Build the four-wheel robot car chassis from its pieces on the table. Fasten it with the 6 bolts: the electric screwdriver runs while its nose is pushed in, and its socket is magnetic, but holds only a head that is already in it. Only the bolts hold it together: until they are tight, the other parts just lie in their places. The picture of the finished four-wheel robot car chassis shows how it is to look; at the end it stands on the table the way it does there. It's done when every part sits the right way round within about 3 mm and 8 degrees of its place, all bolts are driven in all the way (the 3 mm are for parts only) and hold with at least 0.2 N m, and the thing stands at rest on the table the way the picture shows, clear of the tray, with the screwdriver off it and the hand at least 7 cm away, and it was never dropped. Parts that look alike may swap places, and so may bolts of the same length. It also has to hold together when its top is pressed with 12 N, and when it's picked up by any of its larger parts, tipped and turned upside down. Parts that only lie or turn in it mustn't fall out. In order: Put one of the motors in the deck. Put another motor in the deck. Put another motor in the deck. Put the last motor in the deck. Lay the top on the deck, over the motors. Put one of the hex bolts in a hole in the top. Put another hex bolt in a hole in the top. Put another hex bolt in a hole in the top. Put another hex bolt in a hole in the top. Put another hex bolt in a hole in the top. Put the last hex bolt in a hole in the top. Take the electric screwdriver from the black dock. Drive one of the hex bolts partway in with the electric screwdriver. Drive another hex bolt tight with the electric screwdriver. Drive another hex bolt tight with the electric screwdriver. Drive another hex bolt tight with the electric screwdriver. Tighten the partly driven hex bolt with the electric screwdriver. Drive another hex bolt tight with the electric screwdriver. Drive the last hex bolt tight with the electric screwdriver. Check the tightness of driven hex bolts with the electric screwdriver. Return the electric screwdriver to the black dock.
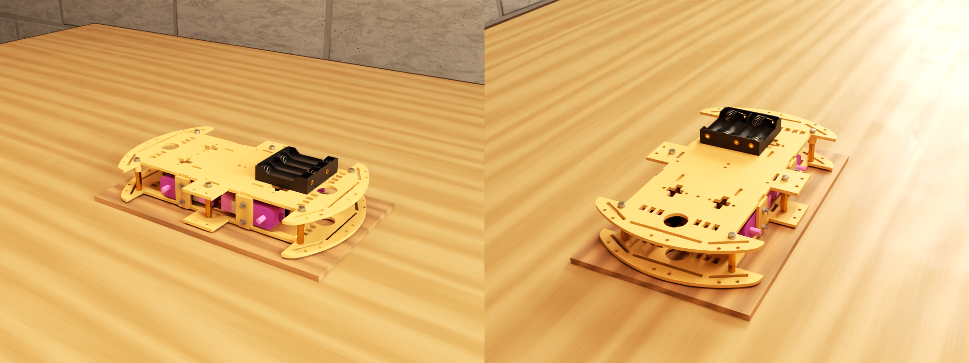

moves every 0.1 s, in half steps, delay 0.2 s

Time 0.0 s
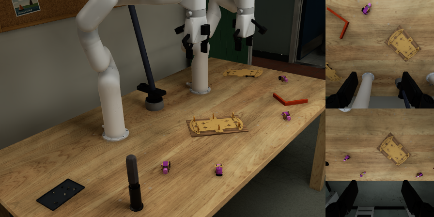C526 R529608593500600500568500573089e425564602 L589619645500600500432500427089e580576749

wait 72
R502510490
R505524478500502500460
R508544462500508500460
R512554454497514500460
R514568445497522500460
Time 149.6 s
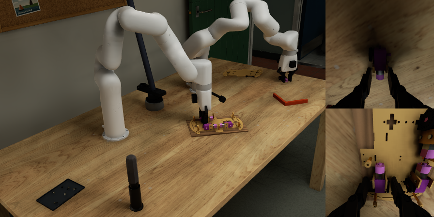C526 R539698623500600499510499401050e460569614 L676700738499600500597501526036e593594691

L500500500500500500464
L500500500
hold
hold
hold
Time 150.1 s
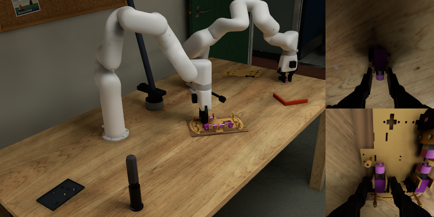C526 R539698623500600499510499401050e460569614 L676700738499600500597501526024e593594691

hold
hold
hold
hold
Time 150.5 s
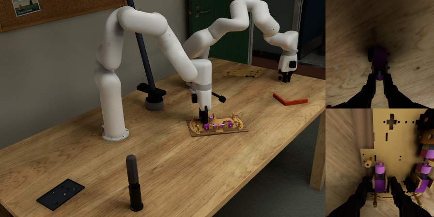C526 R539698623500600499510499401050e460569614 L676700738499600500597501526014e593594691

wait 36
R500496500 L500492500
R500484500 L500474500
R500470500 L500450500
R501460502 L499432498
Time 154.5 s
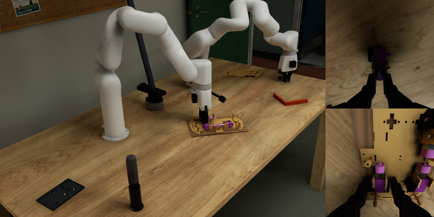C526 R539697623500600499510499401050e460569613 L676699738499600500597501526014e593594691

R501452502500500500506 L486426483498498501500e462466498
R503444500503500497500 L465428461495490504500
R506446498506496495500 L449444444490482510500
R505458496512492490500 L442458439489474515500e451472494
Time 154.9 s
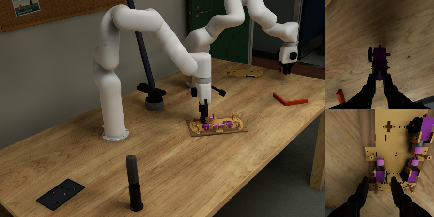C526 R539687623501600500511500401054e452566610 L673683735499600499596501528014e584585691

R505468496516490485500 L441472440487470519500
R503478495517490483500 L443484440485470520500
R507478496519488482500 L447486448487468521500
R506480492519490482500 L447488448488468523500e482492500
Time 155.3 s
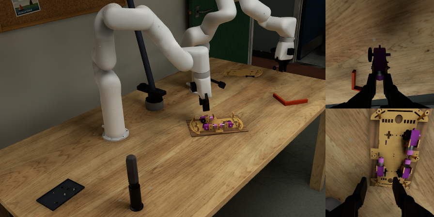C526 R540679623511599510518508402056e445564607 L661676723490599489588514546014e574580691

R505480493518490480500 L448488447488468523500
R506480495516490479500 L448486447489468524500
R506482495516490479500 L451486447489468524500e484492500
R506482492515490480500 L452488444490470526500
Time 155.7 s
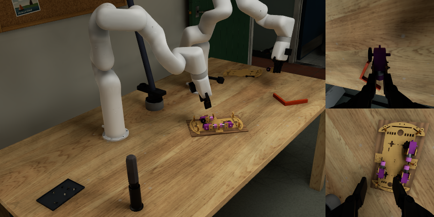C526 R541675621523594524527518405056e439564604 L650674712479595477571531563014e570577691

R508480494515490480500 L451490447490470526500
R506480495515490480500 L450488448493472526500
R506482495516490479500e486500480 L449488451494472528500e485496497
R508480491515492477500 L450488448494474528500
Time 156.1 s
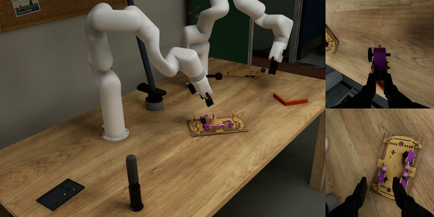C526 R542671620534587536537523410056e435563602 L640671700468588465549546574014e566576691

R505484491513492479500 L451490447494474528500
R506482495513490479500 L453488448496474529500
R506484492513490479500 L451490447497474531500e487498497
R506480492515492477500 L454488447497476531500
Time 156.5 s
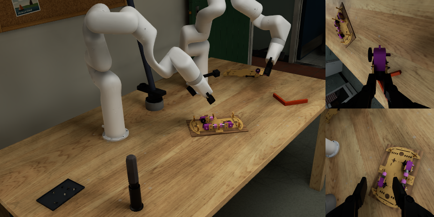C526 R544667618544576547547526415056e433564598 L629669689459579455523556579014e562575691

R508480491514492476500 L453488446497476531500
R508482491512492477500 L454488450497478531500e489498499
R510482490512494477500 L449488451498478533500
R508482491512494477500 L451488450499480534500
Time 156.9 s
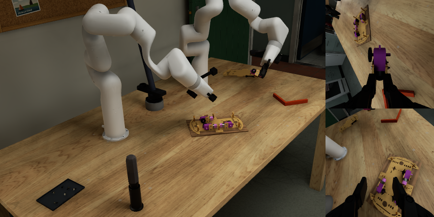C526 R546663616553563557556525421056e432564596 L619666678451569446496560580014e559574691

R506482492514494476500 L451486450499480534500e487498497
R506482492512494477500 L452486451499482534500
R507482489512496477500 L454486453501482536500
R508482488512496474500 L454484450502484537500
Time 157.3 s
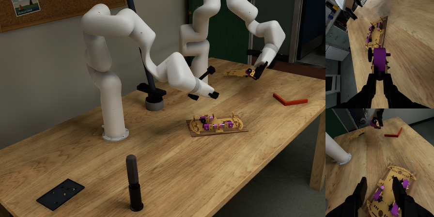C526 R547660615559549564562522425056e433564596 L610664669445558440473556578014e557574691

R507482489512496474500 L455484449502486537500
R508480491512496477500 L454486447501486536500e489500496
R510480490512496477500 L453488448504486536500
R510482490512496474500 L451488450504488536500
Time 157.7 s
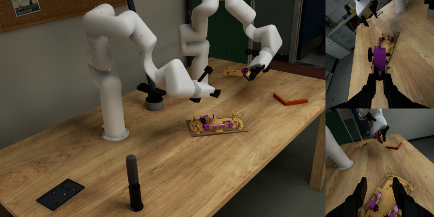C526 R548656613564533569568517429056e436564597 L601661658439543434450544575014e555573691

R508484491512496474500 L454486453502488537500
R508482491513498474500 L452486451503490539500e492500496
R508480491512498474500 L451486447503492539500
R508478491512500474500 L447486442505494537500
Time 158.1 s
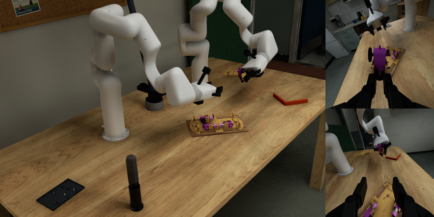C526 R551651611567513573572509432056e447565601 L589658646435526429433524570014e552573691

R512478493511500476500 L446486441505494535500e484498503
R516480497509500480500 L446488441503496529500
R519482505507500484500 L450488445501496520500
R519488510505500491500 L459492456500498510500e480492514
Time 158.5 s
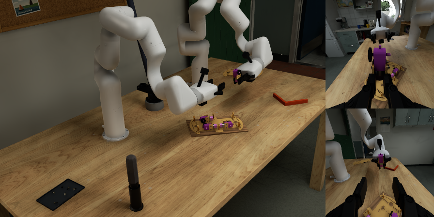C526 R553647609568496573573502432056e456567604 L578655634432512427427504568014e549573691

R514494514 L468496467501498504500
R512496511502500499500 L475500476
R509498511 L483500483
R509500511 L486500483
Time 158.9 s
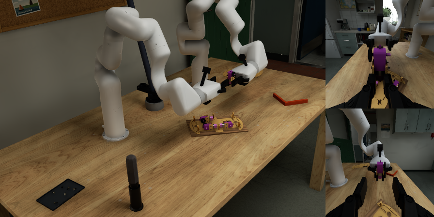C526 R556645611568492573573500432056e459568605 L571654626433509426426500567014e545571693

R506500508 L491500489
hold
R500500500 L500500500
hold
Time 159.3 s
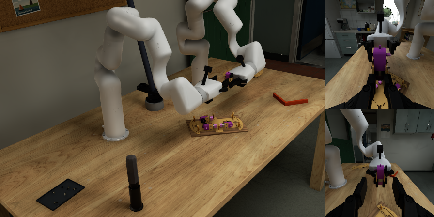C526 R558645613568491573573500432056e459569605 L569654624433509426426500567014e544570694

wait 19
R501500502
R510500510502500499500e512506511
R522498521502498499500
R530498527503498497500
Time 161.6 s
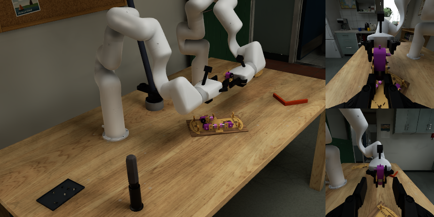C526 R558645613568491573573500432056e460569606 L569654624433509426426500567014e544570694

R529496523
R521500522
R517496517
R511498514500500500500
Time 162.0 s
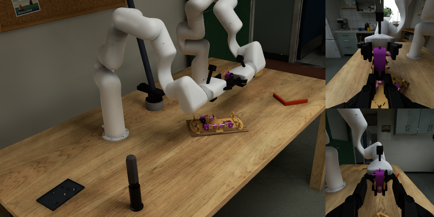C526 R564644618567489574574500433056e463570609 L569654624433509426426500567014e544570694

R509496511
R508500506
R505500509
hold
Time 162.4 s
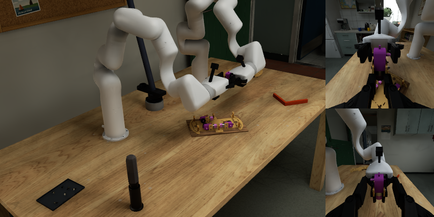C526 R566644621567489574574500433056e464571610 L569654624433509426426500567014e544570694

hold
R500500500500500500460
R500500500500500500460
R500500500500500500460
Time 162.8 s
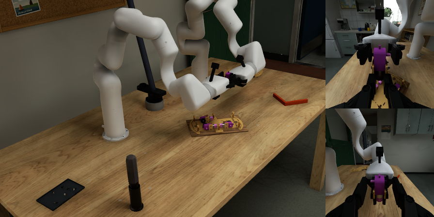C526 R567644621567489574574500433056e464571610 L569654624433509426426500567014e544570694

R500500500500500500460
R500500500500500500461
hold
hold
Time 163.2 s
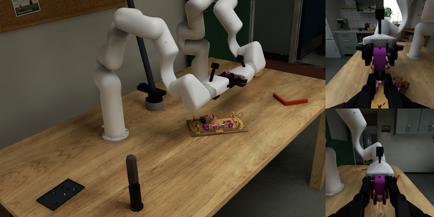C526 R566644621567489574574500433036e464571610 L569654624433509426426500567014e544570694

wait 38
L500500500500500500519
hold
hold
hold
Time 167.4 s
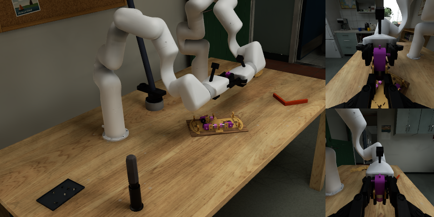C526 R566644621567489574574500433036e464571610 L569654624433509426426500567014e544570694

R500500500
hold
L504500505
L517498517e505506488
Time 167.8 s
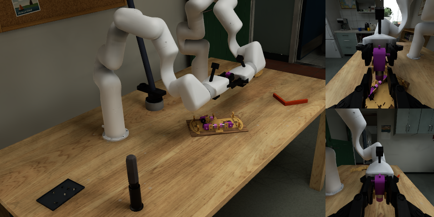C526 R567644621567489574574500433036e464571610 L569654624433509426426500567033e544570694

L531496534500500500521
L545496551
L549498566
L547502583e539514481
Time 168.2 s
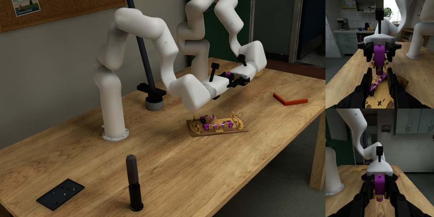C526 R567644621567489574574500433036e464571610 L573654629433509426426500567033e547571693

R493502501498500501500 L541506598
R478510502498500507500 L533512607503500497500
R467516504494500515500 L525516609511500494500e528504500
R465518505488500526500 L522518609518500488500
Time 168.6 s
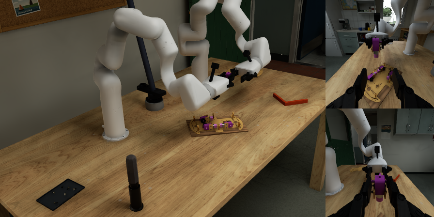C526 R565644621567490574574500433036e462570609 L583655647434509426425500567054e555573691

R467518504484500534500 L522520609526498481500e488496502
R470518501484500537500 L520520600532498479500
R473520502482502535500 L519520593533498478500
R477522501482502535500 L522518593533496478500
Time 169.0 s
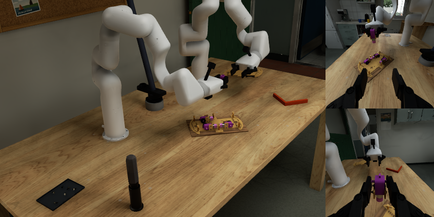C526 R558649622567509574573509432036e448565603 L587659669437527427424498565054e553573691

R481528505482502535500 L520518594533496478500
R488530505482506535500 L520520600532494476500
R495532507484506534500 L517520597532496476500
R502532506484506534500 L519520596532494476500
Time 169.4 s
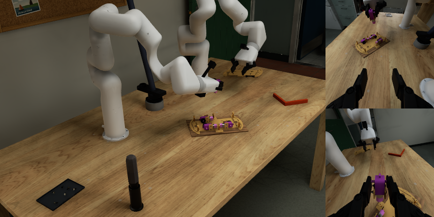C526 R554654622563534570568519429036e438564599 L592662689447553434421496561054e549576685

R508532504481508534500 L520520594532494476500
R514530507481508534500 L523520597532494476500
R515528506481510534500 L527518599532494476500
R515528506481510534500 L527518599534492475500
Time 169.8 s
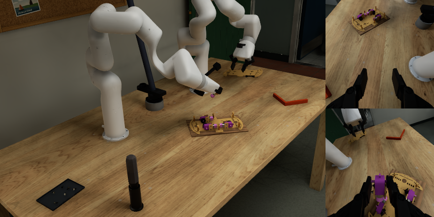C526 R554660623556554563560525424036e439564600 L595666707458571444417496556054e549580680

R517528504481512531500 L524518599534490475500
R518528503480512529500 L523516597532492476500
R517528504480512529500 L523516597531492475500
R515526506480512529500 L523516597532492473500
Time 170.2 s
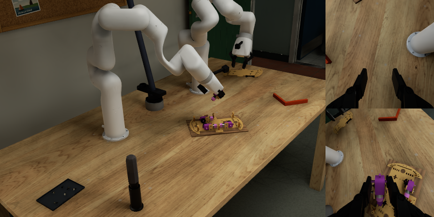C526 R557665624545574550548527417036e445564605 L601670727475588460414499551054e551584675

R513528503480514529500 L522516596531490475500
R511528501479514531500e534514542 L523516600531490475500
R510528500477514529500 L523520595529492476500
R508528501478514526500 L523526585523494481500
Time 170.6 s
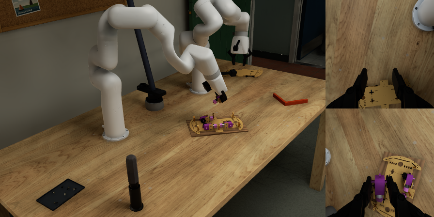C526 R561672625529590533533523408036e454567614 L606673750496598481411505545054e556587673

R508530501478514526500 L520532569514496486500
R507530499475516526500 L514538543508498491500
R507532496476514525500 L510540518
R506542501478512521500 L504536505
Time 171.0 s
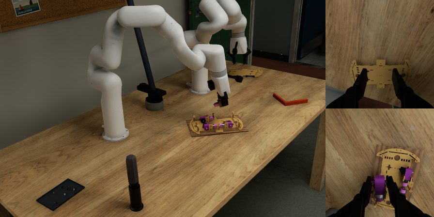C526 R563678625513598515520512403036e462572624 L610678767508599494410510542054e563583679

R504548502483510517500 L502528499
R503544503 L503522497
R502536499 L503516500
R500530497 L503508500
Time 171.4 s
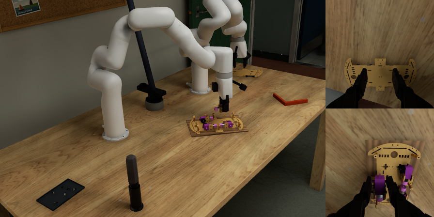C526 R564687625500600500511500401036e470579632 L611685768509599495410510542054e566582682

R503522500
R501518502
R501512502500500500500
R502508499
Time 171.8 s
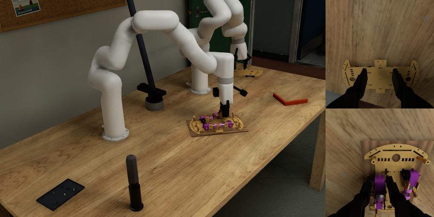C526 R564693625500600500510500401036e472581633 L611687768509599495410510542054e566581683

R502506499
hold
hold
hold
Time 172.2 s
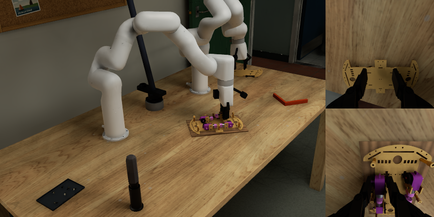C526 R564695625500600500510500401036e473582633 L611687768509599495410510542054e566581683

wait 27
R498500501498502501500
R498502501494506502500
R498504504493508504500e501512520
R498504504491508505500
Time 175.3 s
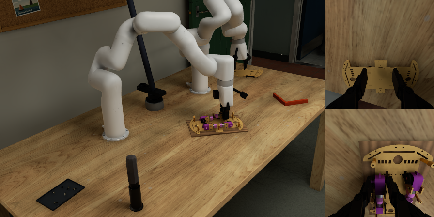C526 R564695625499600500510500400036e473582633 L611687768509599495410510542054e566581683

R501502504491508505500
R501502502493508504500
R500502503493506504500
R497504500494506502500
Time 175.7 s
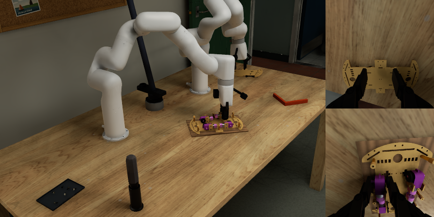C526 R564696626496600493503493400036e473585637 L611687768509599495410510542054e566581683

R497504500497504503500
R500502497
R503504500
hold
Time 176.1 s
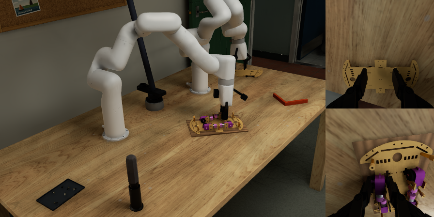C526 R564696626494599490500490400036e474586639 L611687768509599495410510542054e566581683

R500502500
R500502497
hold
R502502496
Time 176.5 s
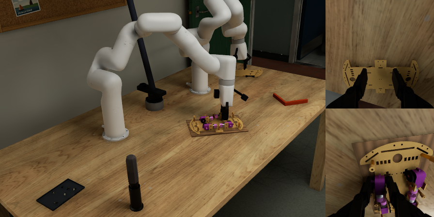C526 R564697626494599490500490400036e474586639 L611687768509599495410510542054e566581683

R503502497500498500500
R503502497502498499500
R502502499505496496500
R500500497506492495500
